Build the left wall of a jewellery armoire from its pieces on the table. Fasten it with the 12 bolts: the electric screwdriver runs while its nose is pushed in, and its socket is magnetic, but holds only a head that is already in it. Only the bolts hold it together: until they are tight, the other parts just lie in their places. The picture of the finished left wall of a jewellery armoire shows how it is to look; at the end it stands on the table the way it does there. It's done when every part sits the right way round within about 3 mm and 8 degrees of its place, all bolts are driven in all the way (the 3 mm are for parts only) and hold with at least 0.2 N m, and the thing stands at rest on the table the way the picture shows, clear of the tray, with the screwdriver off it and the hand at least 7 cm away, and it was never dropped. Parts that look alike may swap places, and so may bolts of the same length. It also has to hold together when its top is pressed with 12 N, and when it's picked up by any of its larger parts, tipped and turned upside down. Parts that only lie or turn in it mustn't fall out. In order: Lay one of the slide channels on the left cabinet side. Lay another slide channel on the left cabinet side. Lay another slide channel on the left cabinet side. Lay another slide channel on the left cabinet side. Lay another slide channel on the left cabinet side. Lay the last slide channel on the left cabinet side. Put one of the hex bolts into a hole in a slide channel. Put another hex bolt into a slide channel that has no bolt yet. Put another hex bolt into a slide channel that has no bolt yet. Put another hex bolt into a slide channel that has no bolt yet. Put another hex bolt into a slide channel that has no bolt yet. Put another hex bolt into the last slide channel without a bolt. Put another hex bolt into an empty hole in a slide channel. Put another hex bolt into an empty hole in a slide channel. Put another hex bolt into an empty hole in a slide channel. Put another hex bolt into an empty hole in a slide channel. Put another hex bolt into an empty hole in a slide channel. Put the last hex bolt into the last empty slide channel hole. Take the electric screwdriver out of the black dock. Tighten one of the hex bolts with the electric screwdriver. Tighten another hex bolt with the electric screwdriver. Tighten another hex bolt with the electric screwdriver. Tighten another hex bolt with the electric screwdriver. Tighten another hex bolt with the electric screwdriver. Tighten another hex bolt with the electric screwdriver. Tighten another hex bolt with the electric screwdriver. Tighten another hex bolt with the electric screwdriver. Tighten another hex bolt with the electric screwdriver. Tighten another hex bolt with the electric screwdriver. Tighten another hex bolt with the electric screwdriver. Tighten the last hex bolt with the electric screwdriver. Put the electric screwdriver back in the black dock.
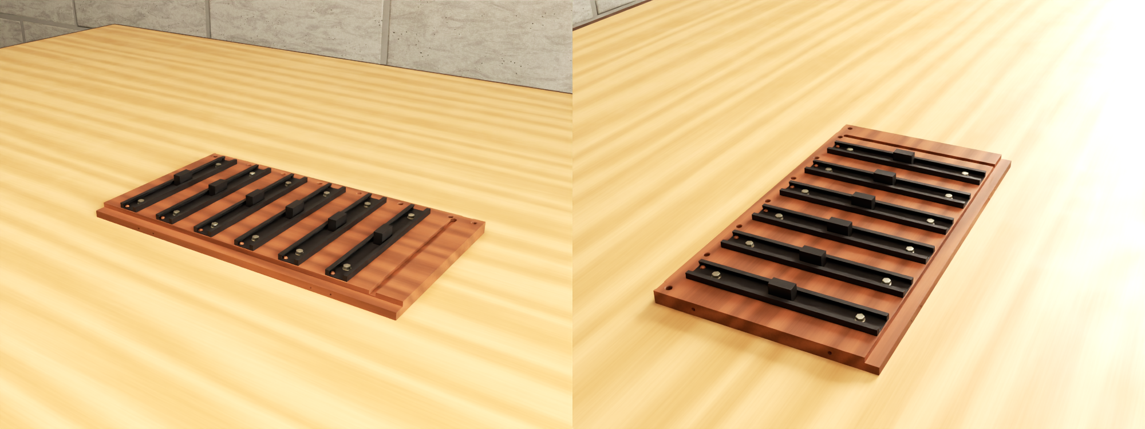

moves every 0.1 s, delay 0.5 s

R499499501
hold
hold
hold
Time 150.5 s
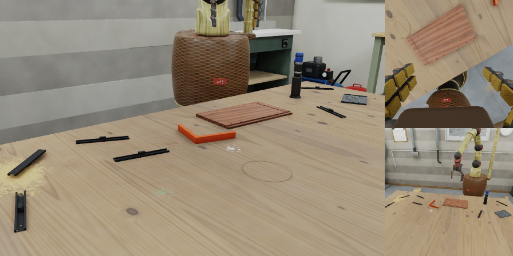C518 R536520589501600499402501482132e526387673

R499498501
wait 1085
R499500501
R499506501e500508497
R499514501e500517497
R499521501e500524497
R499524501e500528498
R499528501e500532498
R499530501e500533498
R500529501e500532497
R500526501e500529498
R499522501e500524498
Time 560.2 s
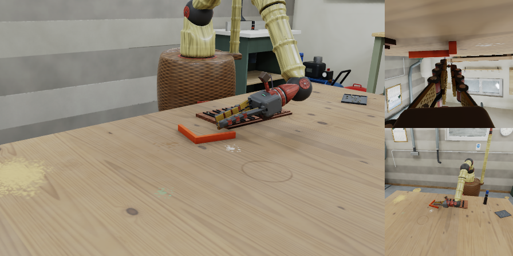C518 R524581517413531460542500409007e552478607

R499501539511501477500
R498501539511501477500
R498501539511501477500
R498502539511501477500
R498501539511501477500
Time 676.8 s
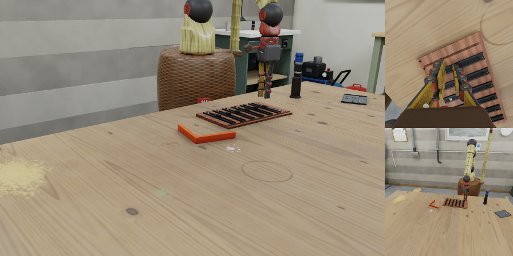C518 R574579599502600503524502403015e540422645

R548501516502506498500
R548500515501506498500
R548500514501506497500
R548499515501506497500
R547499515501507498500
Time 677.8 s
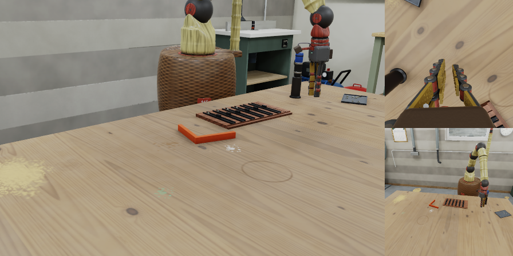C518 R626581615507600505501504400015e566431652

R545500513501507498500
R543500512501506498500
R539502512500505498500
R531504510500504498500
R520506507
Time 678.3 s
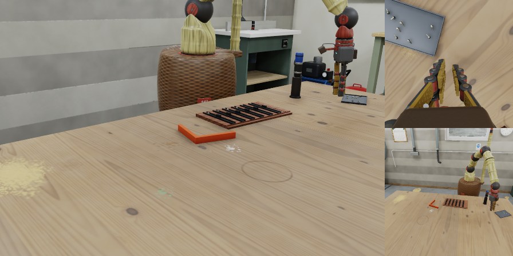C518 R652582623509599505490506401015e579440656

R510505503500501498500
R503503500
hold
hold
hold
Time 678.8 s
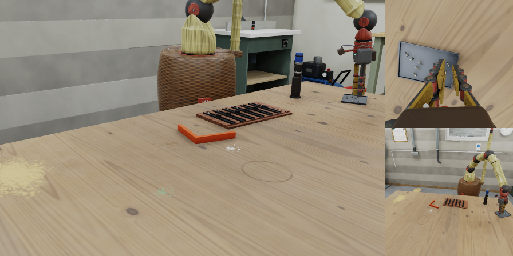C518 R671584628511599505482507402015e588449658

hold
hold
hold
hold
hold
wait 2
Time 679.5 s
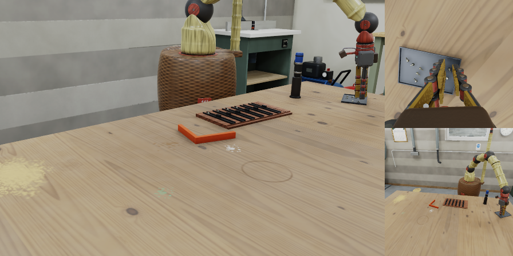C518 R672586628512599505481508402015e589450658

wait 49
R499499501500500500496
R499501501500499500500
R499503502500497500500
R499504502500496500506
R499505502500496500500
R499505501
R499503501
R499501501
R499500501
hold
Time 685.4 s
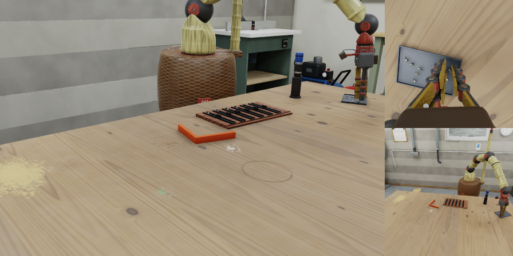C518 R672588628512599506485508401011e590451658

hold
hold
hold
hold
R499498500
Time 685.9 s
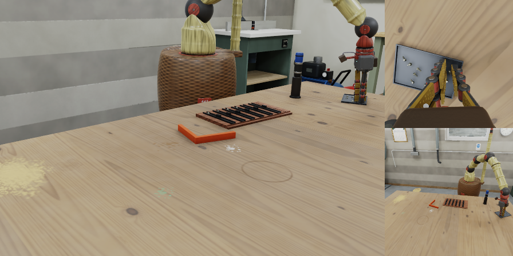C518 R672590629511599506487508401011e590453657

hold
R499499500500500500496
hold
hold
hold
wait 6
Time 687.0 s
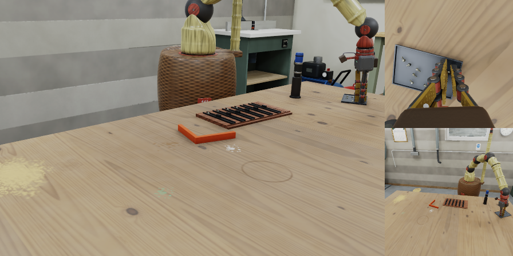C518 R672590628511599506486508401007e591453657

R499497501
R499495501
R498491501
R497484500
R494480497
R487478492500499500500
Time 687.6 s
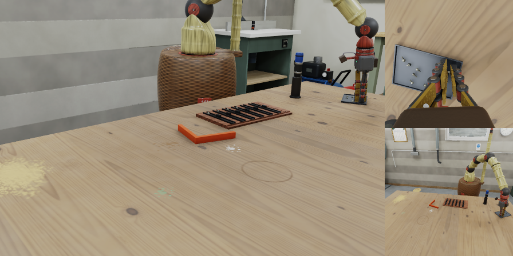C518 R672590628511599506486508401007e591453657

R478482486500498500500
R470487478500498500500
R462493473499498500500
R459496471499497500500
R457497472499497500500
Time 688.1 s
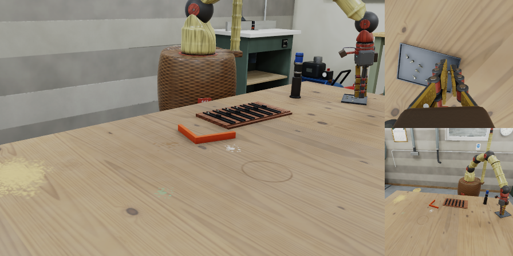C518 R669583627511599506487508401007e587447657

R457498472500497501500
R457498471499497501500
R458498470499497501500
R459498470499497500500
R460497469499497500500
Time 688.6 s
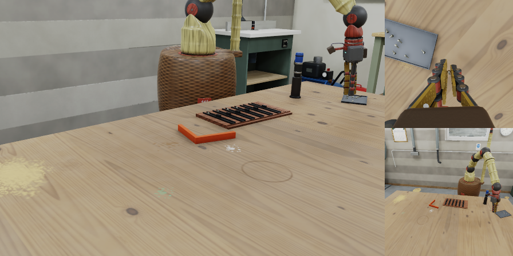C518 R651580612512599506492507401007e576440651

R461496469499497501500
R460497469499497501500
R459498470499497501500
R458498471499497500500
R458498472499497500500
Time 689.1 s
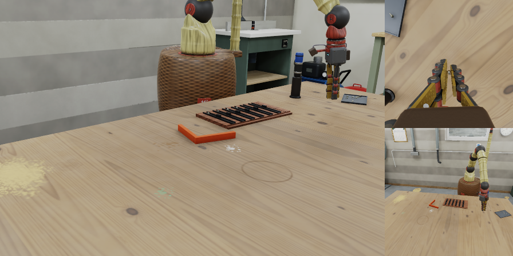C518 R629579595512599505497506400007e565436642

R459498472499497501500
R459499472499497501500
R459499472499497501500
R458498472499497500500
R458497471499497500500
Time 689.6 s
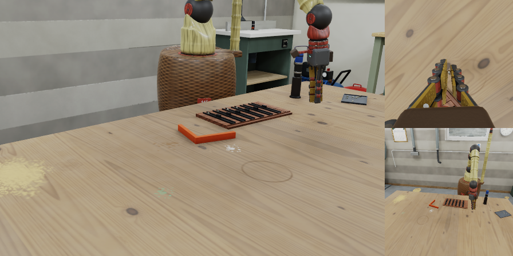C518 R608579579512599505503505400007e553435634

R458498471499497500500
R459498470499497501500
R459498470498497501500
R459497470
R458498471499498500500
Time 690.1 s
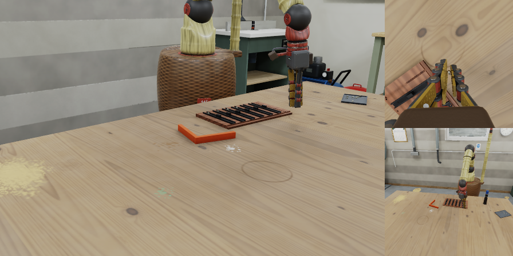C518 R586579563511599505509504400007e542435626

R458497471499497500500
R459497470499497500500
R459497470499497501500
R458497470499497501500
R459497471499497500500
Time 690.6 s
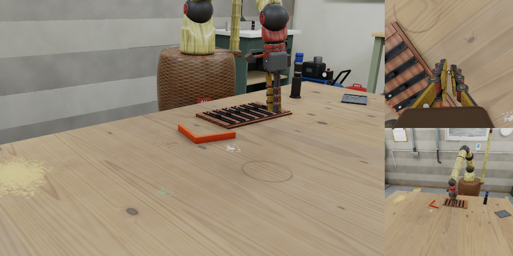C518 R564579546511599504514502401007e531438618

R459498471499497500500
R459498471499497500500
R462500473499497500500
R468504478498498500500
R477507485
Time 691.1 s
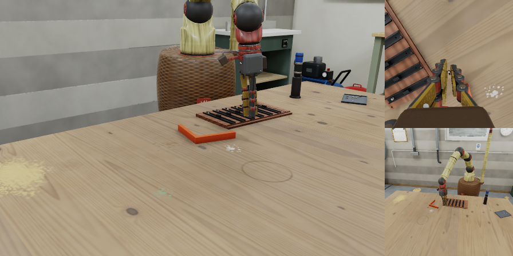C518 R543578530511599504520502402007e520444610

R487508492499499501500
R494508496
R498505499
R499502501
R500500501
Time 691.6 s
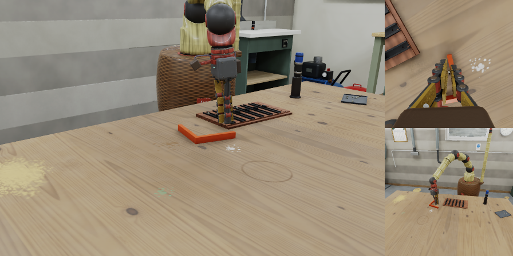C518 R525580516512599503524500403007e511451602

R500499501
hold
hold
hold
hold
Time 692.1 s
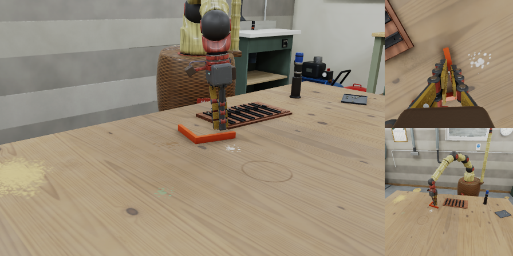C518 R523583515511599503524500403007e511454601

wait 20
R500499501
R500500501
R499502501
R499503500
R500503500
R500502501
R500501502
hold
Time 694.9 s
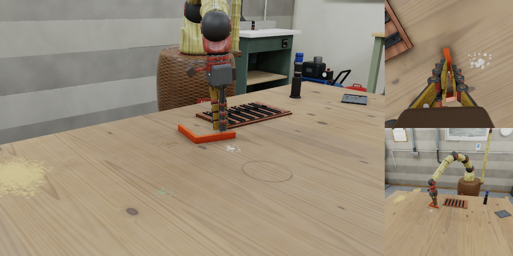C518 R523584515510599503524500403007e511454601

hold
R500500501
hold
hold
hold
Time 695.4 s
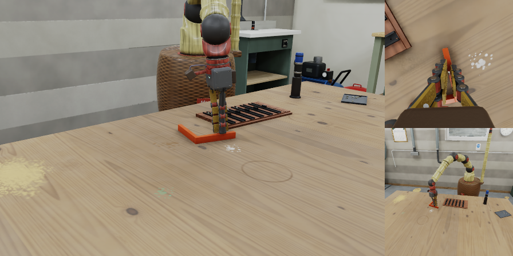C518 R523586515511599503524500403007e511455600

R500500501500500500508
hold
hold
hold
hold
hold
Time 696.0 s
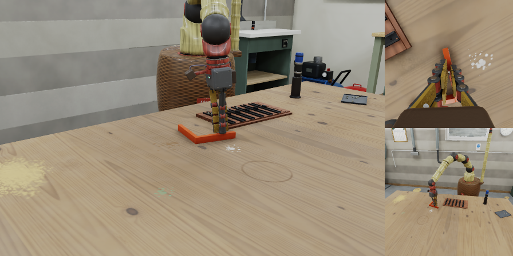C518 R523586515510599503524500403007e511456600

hold
hold
hold
hold
hold
